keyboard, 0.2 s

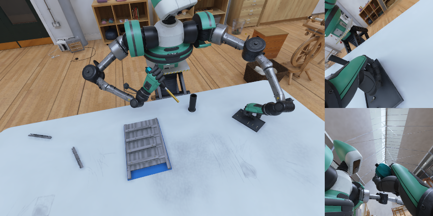R -26 403 690, 64 -22 74, 21 -87 -44, 0, tips 36 65 102, 19 36 71, 5 34 71, -9 29 68, -21 28 66. L 466 696 590, -7 100 4, 50 7 -86, 0, tips 18 -40 105, 20 -53 107, 6 -45 65, -10 -42 58, -21 -41 52. Base. Camera 694, -4 71 70, 100 5 0

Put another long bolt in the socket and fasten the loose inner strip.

R> index 1 -1 -1 little 1 0 -1
